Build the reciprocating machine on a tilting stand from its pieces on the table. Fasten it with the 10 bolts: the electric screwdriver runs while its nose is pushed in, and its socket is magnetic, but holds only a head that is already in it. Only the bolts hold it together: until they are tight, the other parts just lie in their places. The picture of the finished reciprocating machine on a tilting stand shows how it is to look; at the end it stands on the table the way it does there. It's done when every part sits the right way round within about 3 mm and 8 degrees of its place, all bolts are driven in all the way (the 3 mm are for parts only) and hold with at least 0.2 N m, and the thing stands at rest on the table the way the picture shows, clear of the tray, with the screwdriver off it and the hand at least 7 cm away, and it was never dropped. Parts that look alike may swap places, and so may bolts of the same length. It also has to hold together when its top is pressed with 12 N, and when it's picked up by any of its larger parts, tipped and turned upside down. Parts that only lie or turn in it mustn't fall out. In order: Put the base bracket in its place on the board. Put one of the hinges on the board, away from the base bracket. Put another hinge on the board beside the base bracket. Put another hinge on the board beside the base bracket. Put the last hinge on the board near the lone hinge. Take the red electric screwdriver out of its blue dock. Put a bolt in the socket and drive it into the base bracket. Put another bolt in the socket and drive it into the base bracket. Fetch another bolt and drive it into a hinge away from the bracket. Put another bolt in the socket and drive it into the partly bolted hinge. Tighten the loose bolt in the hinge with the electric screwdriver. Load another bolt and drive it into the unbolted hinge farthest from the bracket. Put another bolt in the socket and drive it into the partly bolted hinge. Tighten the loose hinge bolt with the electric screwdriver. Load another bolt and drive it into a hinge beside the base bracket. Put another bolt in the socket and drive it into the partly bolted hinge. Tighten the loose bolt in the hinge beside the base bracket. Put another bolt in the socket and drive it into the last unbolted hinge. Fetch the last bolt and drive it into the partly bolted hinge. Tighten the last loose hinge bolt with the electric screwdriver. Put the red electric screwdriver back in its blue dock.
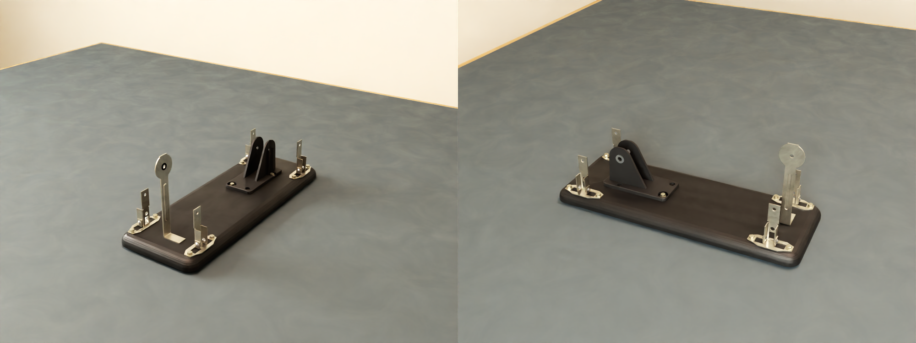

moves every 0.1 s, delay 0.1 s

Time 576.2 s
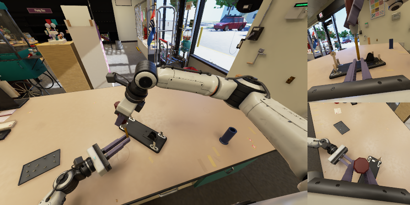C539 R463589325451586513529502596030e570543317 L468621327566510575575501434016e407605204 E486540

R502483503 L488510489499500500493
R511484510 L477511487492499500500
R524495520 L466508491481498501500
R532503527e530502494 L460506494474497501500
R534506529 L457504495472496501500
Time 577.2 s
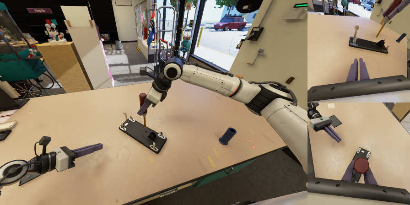C539 R485593344451586513528502596030e588547312 L431629316554562557584463461008e374569207 E486540

R500520500 L455502492474486505500
R500514500 L455501491474485506500
R500509500 L455501491475485507500
R500505499 L455500492476484508500
L455500492477483509500
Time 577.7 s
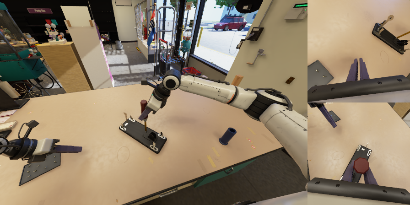C539 R485602345451586513529502596030e588551311 L405629310533589531593464505008e371560213 E486540

L455500493479483510500
L456500493480482511500
L458501492481482512500
L461501492482484512500
L471506494486487509500
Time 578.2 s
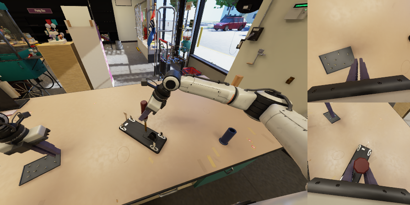C539 R485603345451586513529502596030e588552311 L380628305509600500588492546008e372559226 E486540

L483514496492492506500
R500499500 L491518498496496504500
L496516500
L500510501
hold
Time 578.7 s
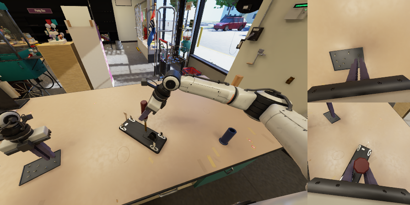C539 R485603345451586513529502596030e588552311 L373634303501599489583505556008e375561234 E486540

hold
hold
hold
hold
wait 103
R500502501 L500504500500498500500
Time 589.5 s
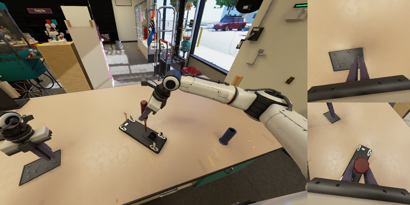C539 R485603345451586513529502596030e588552311 L373635303501599490583505556008e375561234 E486540

R501505501 L499508500500496500500
R501505501 L499510500500495500500
R501502500 L500509501500496500500
R500500500 L501506501500497500500
R500500500 L500504500
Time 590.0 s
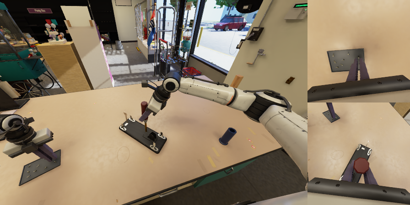C539 R485605345451586513529502596030e589553311 L373639303502599489579505561008e376563234 E486540

R500501500 L500504500
R500501500 L500504500
L500503500
L501502500
R500499499 L501502500
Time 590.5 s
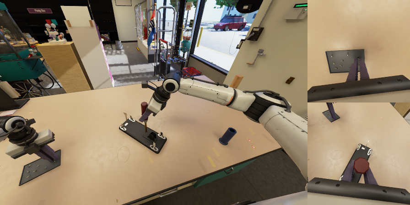C539 R485605345451586513529502596030e588553311 L373641303502599489578505562008e376564235 E486540

hold
R501500500
L500501500500500500503
L500501500500500500503
R501499500 L500501500500500500503
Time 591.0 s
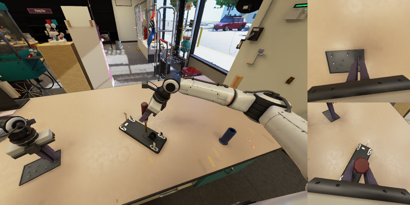C539 R485606345451586513529502596030e589553311 L373641304502599490578505562007e376564235 E486540

L500501500500500500492
R500499500
hold
hold
hold
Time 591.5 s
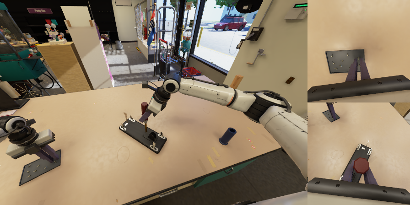C539 R485606345451586513529502596030e589553311 L373641304502599490578505562010e376564235 E486540

L500501499
hold
hold
R500500500
R500501500
R500502500
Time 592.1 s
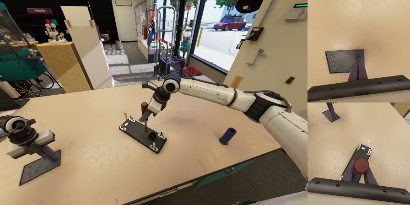C539 R485606345451586513529502596030e589553311 L373641304502599490578505562001e376564234 E486540

R500502500
R501502500
hold
hold
R500502500
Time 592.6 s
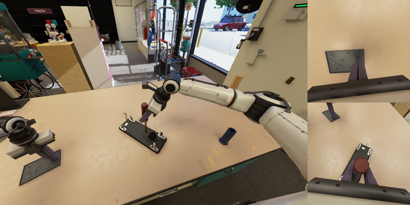C539 R485606345450586513529502596030e589554311 L373641304502599490578505562001e376564235 E486540

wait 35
L500500500
L501490500500500499500
R500503500 L504478502502502498500
R500503500 L520479506508509495500
R500504500 L538489509513516491500
